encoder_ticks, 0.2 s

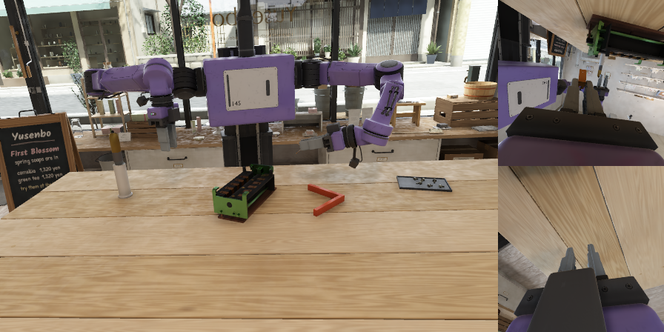R joints 124 81 66 130 -41 -116 27, 380 -299 182, 0 1 -100, 87 -50 -1, 26. L joints 91 53 68 93 17 -92 -83, 426 113 157, -48 -84 -23, 86 -50 3, 14. Torso joints 674. Base. Camera 1412 -186 475, -93 12 -35, 14 99 -6
3461,2970,2800,3526,1579,729,2351,26,3087,2655,2826,3101,2247,1003,1108,14,674,0,0,2048

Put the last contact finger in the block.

3461,2970,2801,3526,1579,729,2351,26,3097,2650,2822,3079,2246,977,1124,12,674,0,0,2048
